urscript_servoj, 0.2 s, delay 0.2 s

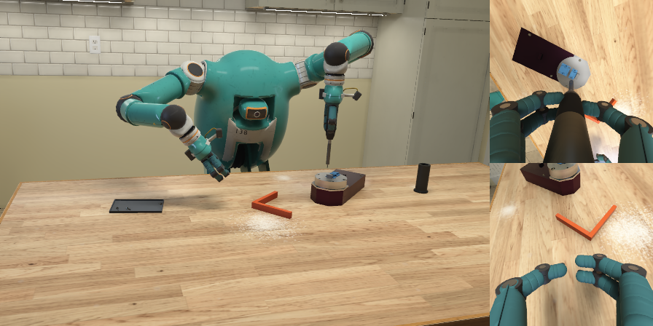R joints 71 65 -36 82 109 -76 34, 575 -209 89, 3 65 -76, 99 -13 -7, 11, tips 0 -15 130, 12 13 131, -12 13 131. L joints 138 48 -105 72 -60 83 23, 594 115 218, 0 1 -100, 92 -39 -1, 19, tips 0 20 129, 12 -17 130, -12 -15 130. Torso joints 392. Base. Camera 1915 -524 527, -92 26 -28, 26 97 4
servoj([1.2427, 1.1350, -0.6285, 1.4369, 1.9032, -1.3263, 0.5910]) # right
rq_move(233) # right
set_thumb([0.000, -0.015, 0.130]) # right
set_index([0.012, 0.013, 0.131]) # right
set_middle([-0.012, 0.013, 0.131]) # right
servoj([2.4042, 0.8457, -1.8377, 1.2546, -1.0392, 1.4474, 0.3958]) # left
rq_move(216) # left
set_thumb([0.000, 0.020, 0.129]) # left
set_index([0.012, -0.017, 0.130]) # left
set_middle([-0.012, -0.015, 0.130]) # left
set_torso([0.392])
set_base([0.000, 0.000, 0.0000])

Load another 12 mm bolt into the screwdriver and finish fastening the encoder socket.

servoj([1.2327, 1.2058, -0.6085, 1.3537, 1.7716, -1.4371, -0.0877]) # right
set_thumb([0.000, -0.015, 0.129]) # right
set_middle([-0.012, 0.014, 0.131]) # right
servoj([2.3822, 0.8415, -1.8513, 1.2826, -1.0686, 1.4172, 0.4160]) # left
rq_move(247) # left
set_thumb([0.000, 0.006, 0.121]) # left
set_index([0.012, -0.003, 0.123]) # left
set_middle([-0.012, -0.007, 0.127]) # left
set_base([0.000, 0.000, -0.0001])
